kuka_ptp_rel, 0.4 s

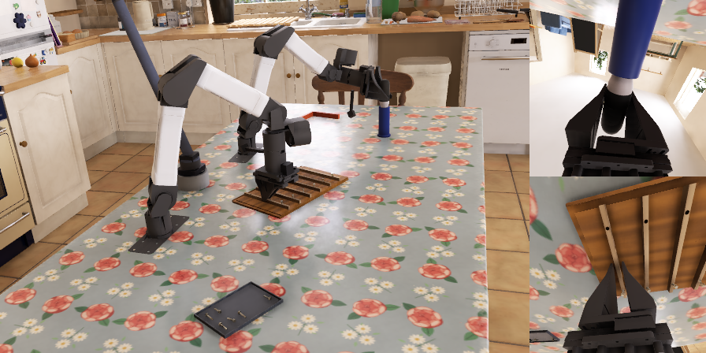R joints 38 14 111 55 90 60, 271 -87 787, 0 0 -100, 38 93 0, 15. L joints -43 19 114 -26 37 -13, 505 542 901, 97 -19 -17, 19 98 0, 36. Camera 767 -1321 1389, -34 86 -38, 94 34 -7

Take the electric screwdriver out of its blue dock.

R: PTP_REL {A1 0.00, A2 -0.36, A3 -0.68, A4 0.93, A5 0.00, A6 0.00}
L: GRIP(33.6)
